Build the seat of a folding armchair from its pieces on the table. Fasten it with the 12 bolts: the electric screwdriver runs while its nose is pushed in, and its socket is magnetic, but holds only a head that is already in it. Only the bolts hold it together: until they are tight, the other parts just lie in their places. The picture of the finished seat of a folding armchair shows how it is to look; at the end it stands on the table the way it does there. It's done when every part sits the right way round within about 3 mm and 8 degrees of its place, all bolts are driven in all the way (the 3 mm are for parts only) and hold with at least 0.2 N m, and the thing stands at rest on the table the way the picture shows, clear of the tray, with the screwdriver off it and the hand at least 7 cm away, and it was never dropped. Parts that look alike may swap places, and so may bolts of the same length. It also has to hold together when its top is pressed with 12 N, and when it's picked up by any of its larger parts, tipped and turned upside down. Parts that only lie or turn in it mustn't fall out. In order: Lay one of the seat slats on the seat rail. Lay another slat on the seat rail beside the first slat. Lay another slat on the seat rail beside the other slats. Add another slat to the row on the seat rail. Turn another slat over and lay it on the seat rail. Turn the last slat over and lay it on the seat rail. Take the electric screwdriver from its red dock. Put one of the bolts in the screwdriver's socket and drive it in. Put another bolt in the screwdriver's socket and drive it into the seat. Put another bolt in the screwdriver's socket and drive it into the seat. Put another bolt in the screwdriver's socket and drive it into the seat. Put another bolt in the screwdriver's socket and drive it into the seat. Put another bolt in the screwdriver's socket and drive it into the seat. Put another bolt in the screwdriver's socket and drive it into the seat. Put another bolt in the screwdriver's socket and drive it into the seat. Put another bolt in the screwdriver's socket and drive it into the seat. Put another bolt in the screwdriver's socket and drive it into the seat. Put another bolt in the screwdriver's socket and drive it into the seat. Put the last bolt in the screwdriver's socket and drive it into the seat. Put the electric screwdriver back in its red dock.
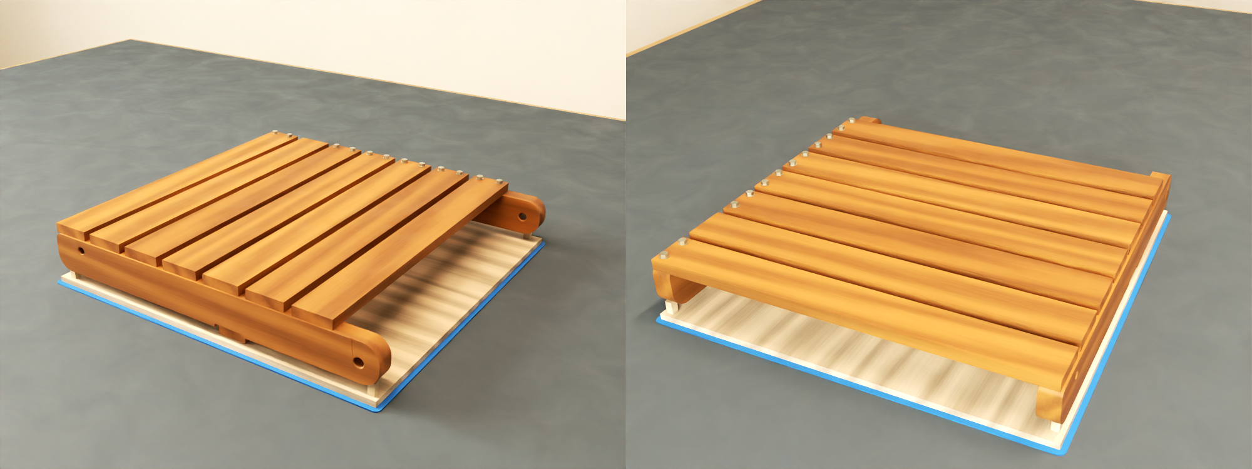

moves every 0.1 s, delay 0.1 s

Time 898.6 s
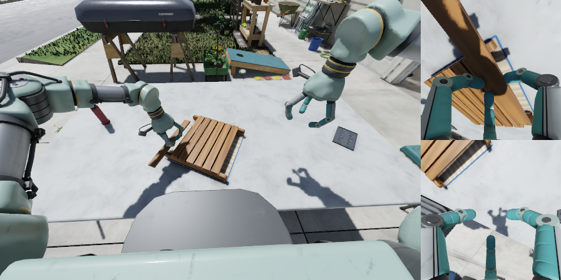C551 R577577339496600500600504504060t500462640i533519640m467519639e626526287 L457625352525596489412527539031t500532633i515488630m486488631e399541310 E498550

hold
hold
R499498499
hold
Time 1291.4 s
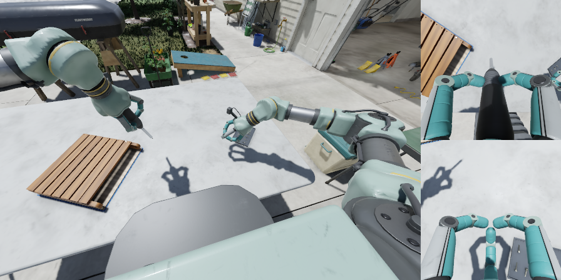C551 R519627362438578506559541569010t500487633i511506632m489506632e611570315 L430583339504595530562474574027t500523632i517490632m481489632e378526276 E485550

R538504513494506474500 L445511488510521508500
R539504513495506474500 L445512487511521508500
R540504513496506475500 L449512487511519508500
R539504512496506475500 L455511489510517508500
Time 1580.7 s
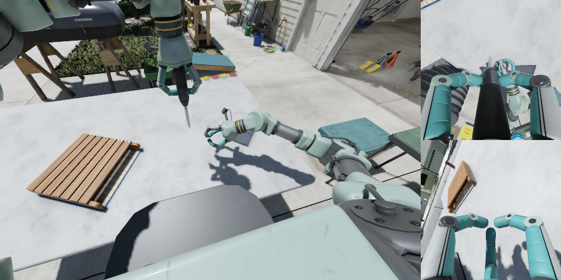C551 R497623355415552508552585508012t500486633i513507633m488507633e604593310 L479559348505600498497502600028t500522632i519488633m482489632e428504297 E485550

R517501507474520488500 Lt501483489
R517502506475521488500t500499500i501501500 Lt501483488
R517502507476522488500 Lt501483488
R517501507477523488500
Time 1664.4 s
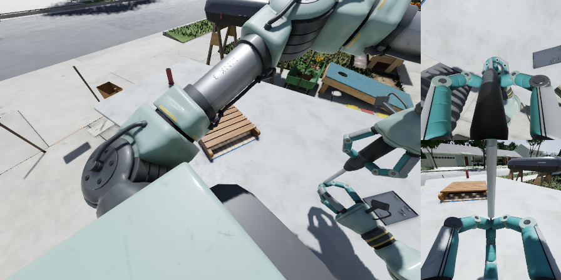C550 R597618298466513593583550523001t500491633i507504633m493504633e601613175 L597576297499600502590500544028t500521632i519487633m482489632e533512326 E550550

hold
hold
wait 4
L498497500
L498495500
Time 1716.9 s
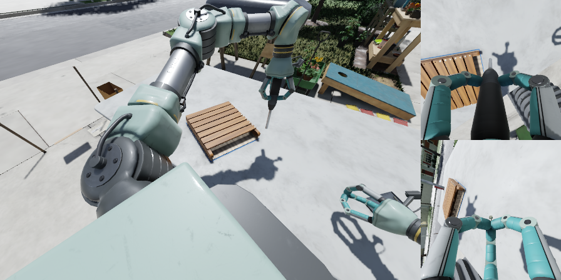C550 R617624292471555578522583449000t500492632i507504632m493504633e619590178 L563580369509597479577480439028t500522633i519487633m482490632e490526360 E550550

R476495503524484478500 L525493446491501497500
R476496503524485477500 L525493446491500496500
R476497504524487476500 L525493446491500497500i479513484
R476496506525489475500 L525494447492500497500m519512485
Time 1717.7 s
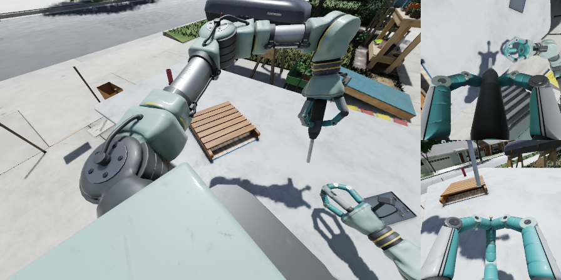C550 R600621297466520592577562515000t500492632i507504632m493504633e607607174 L584577328516589458574461445028t500521633i519487633m482490632e504530356 E550550

R491497502509498490500 L512500470
L505503483498500499500
L500502493
hold
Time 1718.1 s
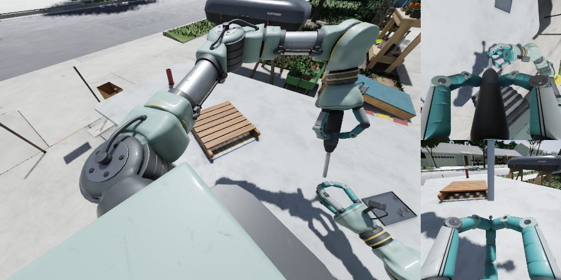C550 R597620298466514593584550523000t500492632i507504632m493504633e602613175 L588577318517587454573457447028t500521633i519487633m482490632e509532354 E550550

hold
R499499499 L499498500
hold
hold
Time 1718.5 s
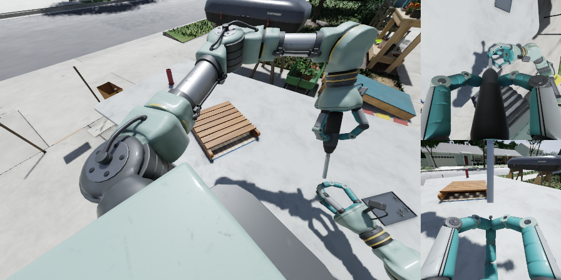C550 R597620298466514593583550523000t500492632i507504632m493504633e602613174 L588578318517587453573457447028t500521633i519487633m482490632e509532355 E550550

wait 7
Lm519511485
hold
hold
hold
hold
Lt500484488
Ri496496496
hold
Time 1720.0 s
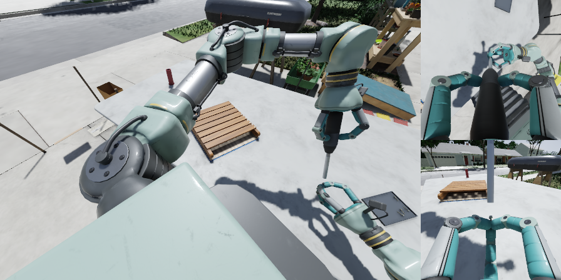C550 R597620298466514593583550523000t500492632i507504632m493504633e602613174 L588578318517587453573457447028t500521633i519487633m482490632e509532355 E550550

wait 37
L499498499
L499500498
L500502496
L500504495
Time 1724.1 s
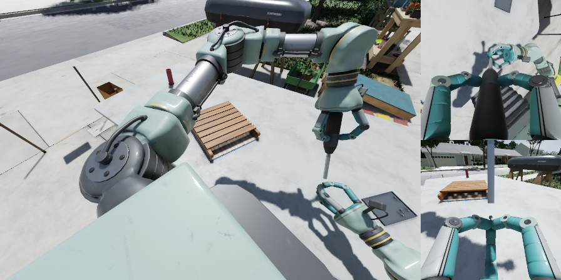C550 R597620298466514593583550523000t500492632i507504632m493504633e602613174 L589578317517587453573457447028t500521632i519486633m482490632e509532354 E550550

L500505495500500499500m520511485
L499504496
L499503497
L499502497
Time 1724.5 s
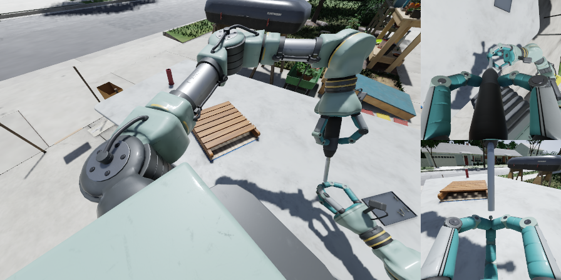C550 R597620298466514593583550523000t500492632i507504632m493504633e602613174 L589581316518587453573456447028t500521632i519486633m482490632e509534355 E550550

L499501497501500501500i479513485
L499500497
L499499497
L499499497502500500500m519511486
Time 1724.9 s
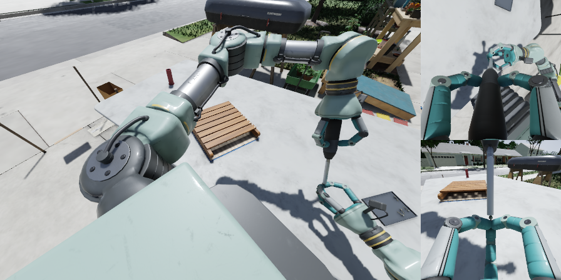C550 R597620298466514593583550523000t500492632i507504632m493504633e602613174 L589582315517587454573457447028t500521632i519486633m482489632e510534354 E550550

L499498497
L500497497
L500497496502500501500
R499498500 L501496494503500501500
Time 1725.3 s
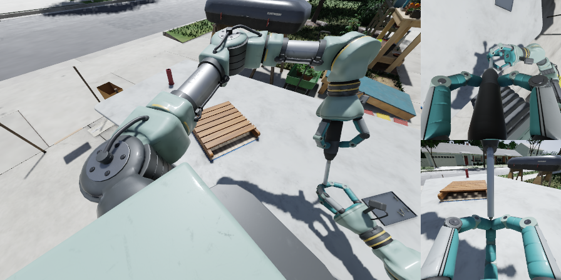C550 R597620298466514593583550523000t500492632i507504632m493504633e602613174 L590582314517588455573458446028t500521632i519486633m482489632e511534354 E550550

L501494492505500502500
L502493489508500503500
L503492487510500503500
L504492485512500504500
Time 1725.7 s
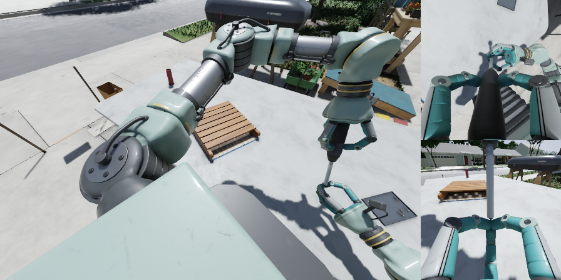C550 R597620298466514593583550523000t500492632i507504632m493504633e602613174 L591581311514592462575465443028t500521632i519486633m482489632e514530351 E550550

L504492484512500504500
L504493483512500504500
L503494483512500504500
L503495485511500504500t500485489
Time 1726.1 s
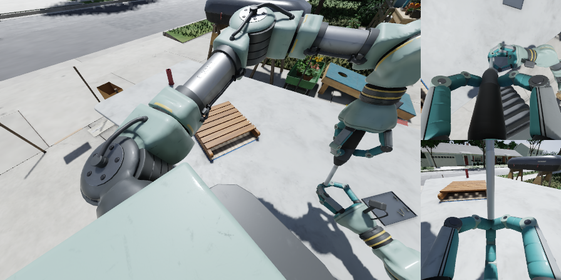C550 R597620298466514593583550523000t500492632i507504632m493504633e602613175 L593579305509597477576478439028t500521632i519486633m482489632e521523344 E550550

L502496488510500503500i480513485
L501498492507500502500
L500498495504500502500
L499498498502500501500
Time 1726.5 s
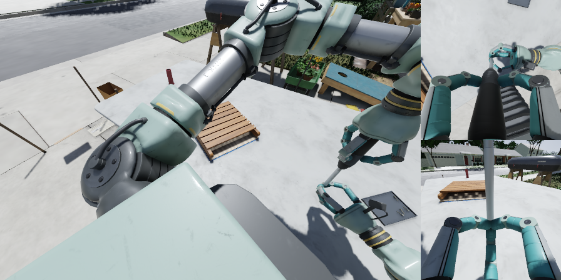C550 R597620298466514593583550523000t500492632i507504632m493504633e602613175 L594578301505599489577489437028t500521632i519486633m482489632e526517337 E550550

hold
hold
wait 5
L499499500
L504499500500498504500
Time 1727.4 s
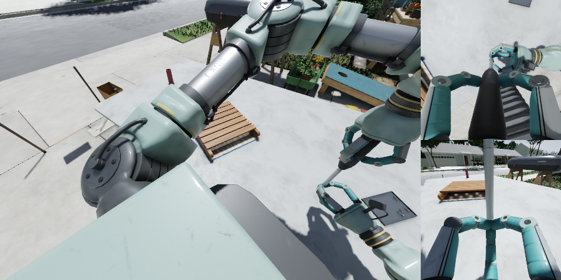C550 R597620298466514593583550523000t500492632i507504632m493504633e602613175 L594578301504599490577490437028t500521632i519486633m482489632e527517336 E550550

L510498500500495508500
Rt500503499 L514498496503492510500
L513499491506491510500
L508498485511490507500
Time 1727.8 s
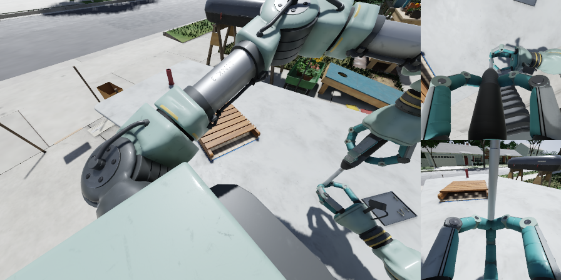C550 R597620298466514593583550523000t500492632i507504632m493504633e602613175 L598578301497599490581497441028t500521632i519486633m482489632e533517329 E550550

L501497482514489502500
L492497483514488496500
L483498486512487490500
L479498494505487486500
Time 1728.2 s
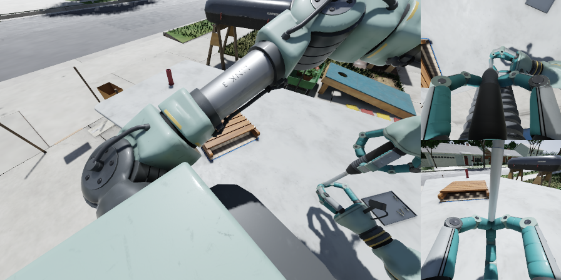C550 R597620298466514593583550523000t500493633i507504632m493504633e602613175 L599578295492600505588510454028t500521632i519486633m482490632e538513319 E550550

L479498503497487484500
L485498513490487488500
L492499519485487494500
L503499519485488502500
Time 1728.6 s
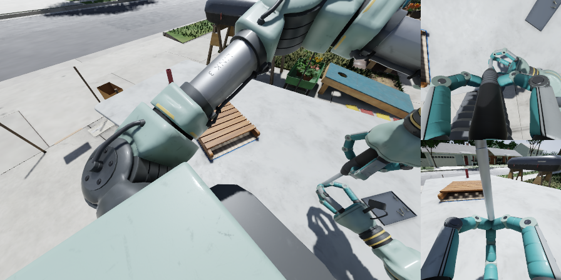C550 R597620299466514593583550523000t500493633i507504632m493504633e602613175 L593578295509599506595493470028t500521632i519486633m482490632e530512331 E550550

R499498499 L512499517487488509500
R499498499 L517499507494488514500
L519498498501487515500
L514497487509487512500t500485490
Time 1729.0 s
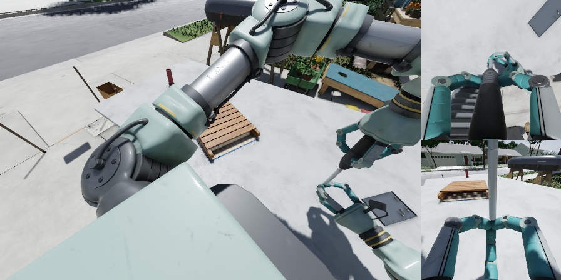C550 R597620298466514593583550523000t500493633i507504632m493504633e602613174 L597578301501600490599498487028t500521632i519486633m482490632e531517332 E550550

L507497481514488507500
L496497480515488499500
L487498483513488492500
L480499492508487487500
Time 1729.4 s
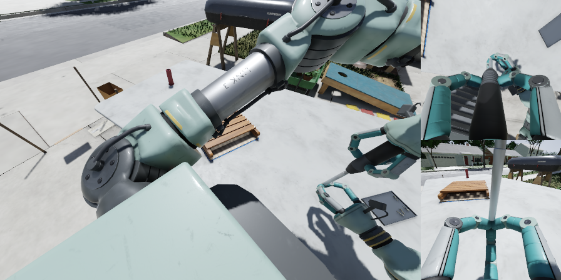C550 R597620298466514593583550523000t500493633i507504632m493504633e602613175 L600578295491599504599509505028t500521632i519486633m482490632e539514319 E550550

L477499501501487484500
L481499511493487486500m519510486
L487499517487488491500
L499499516488487500500
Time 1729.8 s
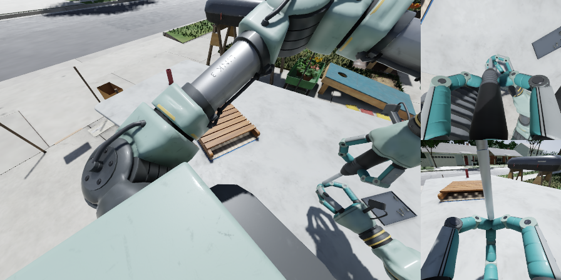C550 R597620299466514593583550523000t500493633i507504632m493504633e602613175 L594579294506599509598493520028t500521632i519486633m482490632e531512329 E550550

L509498511491487508500
L512497501498488509500
L508496494503489506500
L502495492504493503500m518510487
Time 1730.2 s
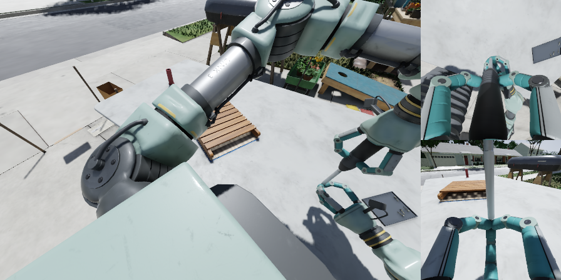C550 R597620298466514593583550523000t500493633i507504632m493504633e602613174 L595578299504600496593498537028t500521632i519486633m482490632e531515331 E550550

L499494496
L498494500501499500500
L498495501
hold
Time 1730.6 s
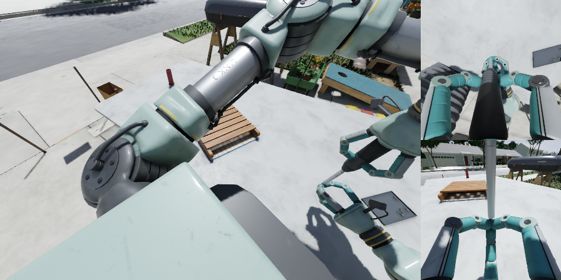C550 R597620298466514593583550523000t500493633i507504632m493504633e602613175 L597577297500600500590500544028t500521632i519486633m482490632e533514328 E550550

hold
hold
L498497500
hold
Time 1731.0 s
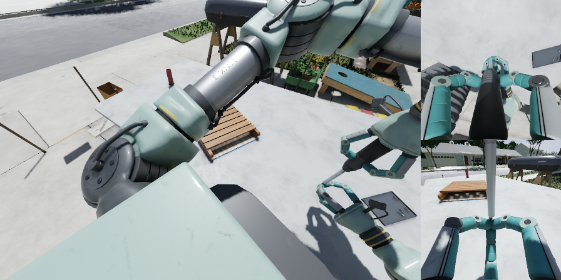C550 R597620298466514593583550523000t500493633i507504632m493504633e602613175 L597577297500600501590500544028t500521632i519486633m482490632e533513327 E550550

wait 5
L498497500
L498496500
Ri495496495
L498496499
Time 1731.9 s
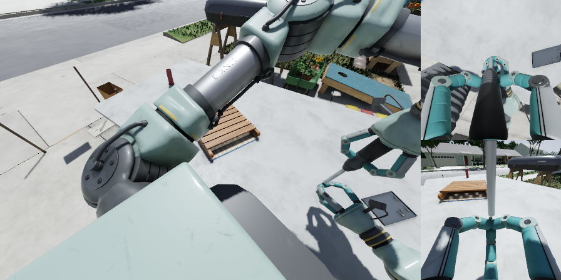C550 R597620298466514593583550523000t500493633i507504632m493504633e602613175 L597577297500600501590500544028t500521632i519486633m482490632e533513327 E550550

hold
hold
hold
hold
hold
Li480514484
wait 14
Lm518509487
hold
hold
hold
hold
hold
L498498502499503499500
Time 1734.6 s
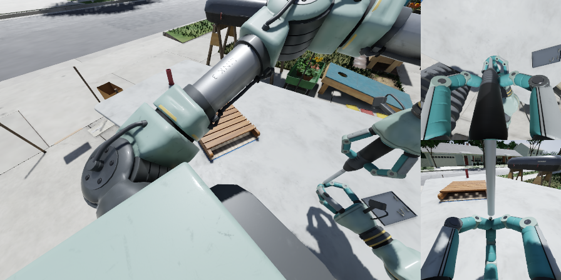C550 R597620298466514593583550523000t500493633i507504632m493504633e602613175 L597576297500600501590500544028t500521632i519486633m482490632e533513327 E550550

L497497505497507499500
L494497511494514497500
R498497500 L492497516491521495500
R498489500 L491497521489526493500
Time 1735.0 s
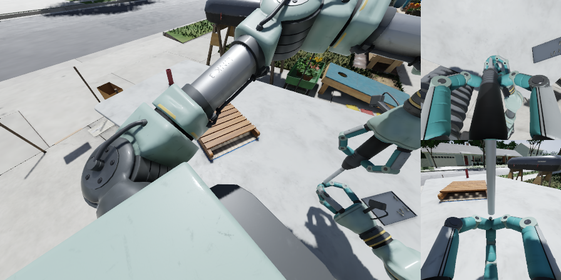C550 R597620298466514593583550523000t500493633i507504632m493504633e602613175 L596576300502600495594500533028t500521632i519486633m482490632e531514330 E550550

R498480500 L490497522488529492500
R500490502 L490497523489530490500
R501508504 L490497523489530489500
R500515504501500500500 L490498523490529487500i479515483
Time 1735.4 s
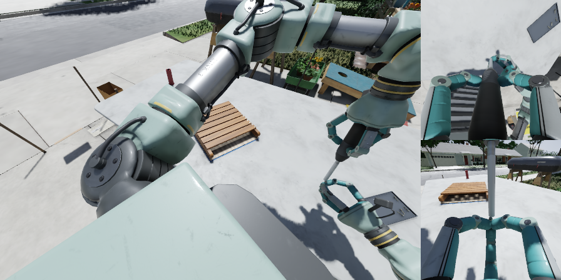C550 R598616299466514593584550523000t500493633i507504632m493504633e604610174 L593576308508597479599491496028t500521632i519486633m482489632e522519341 E550550

L490497522490529486500
R499501500 L489496522491529485500i480514484
L489496521492528484500
L491499516493523486500
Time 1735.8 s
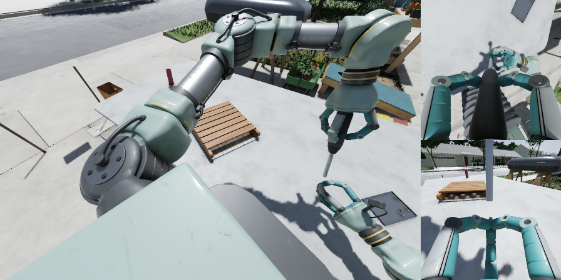C550 R598620299466513593584550523000t500493633i507504632m493504633e602613176 L589575316515591462588470462028t500521632i519486633m482489632e513526350 E550550

L494502510495517489500i479514484
L497505503497510493500m518510487
L499505499
L500503497i480514484
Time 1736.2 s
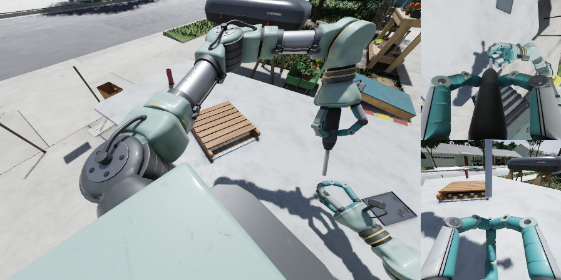C550 R598620299466514593584550523000t500493633i507504632m493504633e602613176 L588577320518586453574456448028t500521632i519486633m482489632e508532355 E550550

hold
hold
Li479514483
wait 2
Li480514484
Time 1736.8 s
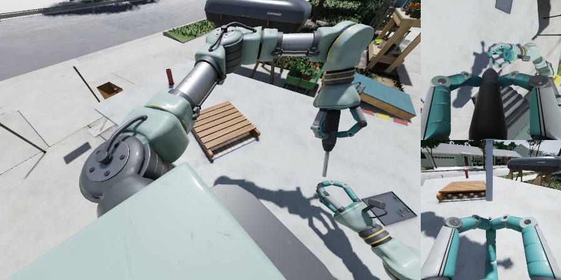C550 R598620299466514593584550523000t500493633i507504632m493504633e602613176 L588578319518586453573456448028t500521632i519486633m482489632e508533355 E550550

hold
hold
Rt500502499 Li479514483
hold
hold
hold
hold
hold
hold
hold
Ri494497495
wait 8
Lt501485490
Lm517509488
hold
Lt501485490
Lt501485490
Lt501485490
Lt501485490
Lt501485490
Lt501485490
Lt501485490
Lt501485490
Lt501485490
Lt501485490
Lt501485490
Lt501485490
Lt501485490
Lt501485490
Lt501485490
Lt501485490
Lt501485490
Lt501485490
Lt501485490
Lt501485490
Lt501485490
Lt501485490
Lt501485490
Lt501485490
Lt501485490
Lt501485490
Lt501485490
Lt501485490i480515483
Lt501485490
L500501497501500500500t501485490
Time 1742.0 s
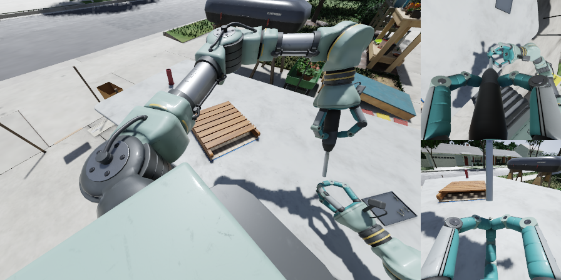C550 R598620299466514593584550523000t500493633i507504632m493504633e602613176 L588578319518586453573456448028t500521632i519486633m482489632e508533355 E550550

L502504495t501485490
L502506493501501501500t501485490
L502506494t501485490
L501506496t501485490
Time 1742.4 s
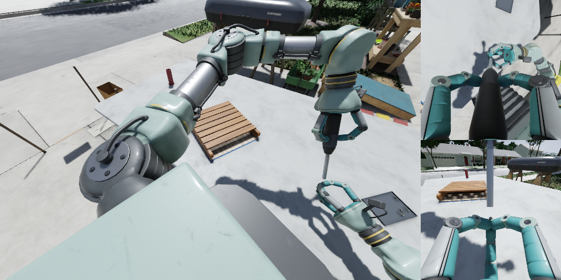C550 R598620299466514593584550523000t500493633i507504632m493504633e602613176 L589580318517587454573457447028t500521632i519486633m482489632e509534354 E550550

L499505497t501485490
L498504498t501485490
L499502498501499500500t501485490
L500501499502499500500t501485490
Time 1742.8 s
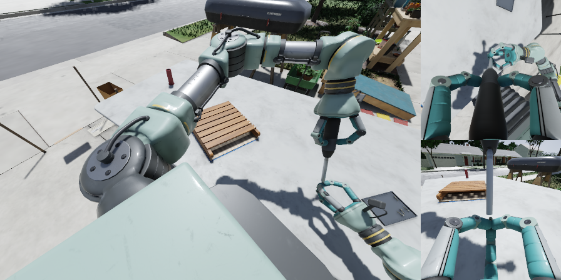C550 R598620299466514593584550523000t500493633i507504632m493504633e602613176 L589583317517587454573458447028t500521632i519486633m482489632e510535354 E550550

L500499498t501485490
L499498497t501485490
L499498496501500500500t501485490
L500498496t501485490
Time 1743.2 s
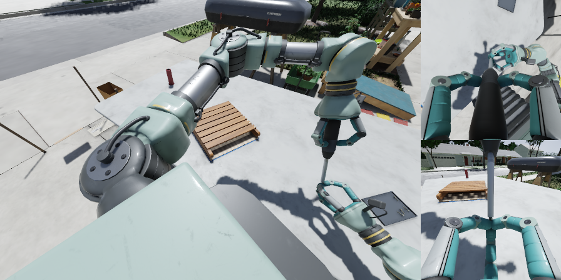C550 R598620299466514593584550523000t500493633i507504632m493504633e602613176 L590583316517588455574459447028t500521632i519486633m482489632e511535354 E550550

L500498496502500501500t501485490
L500497495503500501500t501485490
L501495493505500501500t501485490
L502494490506501502500t501485490
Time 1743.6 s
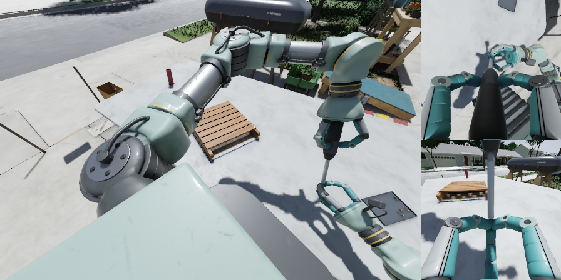C550 R598620299466514593584550523000t500493633i507504632m493504633e602613176 L590583314516589458574461446028t500521632i519486633m482489632e512534353 E550550

L503492488508500503500
L504492486510500504500t501485490
L505493484512500504500t501485490
L505493483513500504500
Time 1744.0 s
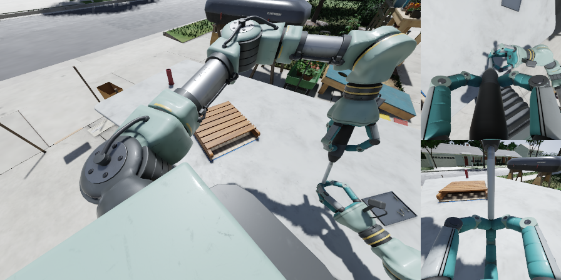C550 R598620299466514593584550523000t500493633i507504632m493504633e602613176 L592581310512594468576471441028t500521632i519486633m482489632e517529349 E550550

L504494483513500505500t501485490
L503494485512500504500t501485490
L503495487510500504500t501485490
L502496490508500503500
